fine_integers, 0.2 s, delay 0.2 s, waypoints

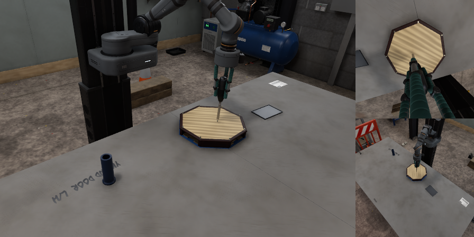R 505 259 193, -1 0 -100, 43 -90 0, 36. Base. Camera 1184 -618 715, -63 58 -52, 66 75 4
50472,25887,19264,30644,6869,-209,3575,0,0,0

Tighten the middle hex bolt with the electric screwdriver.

50473,25887,19064,30672,6823,-89,2633,1,60,1
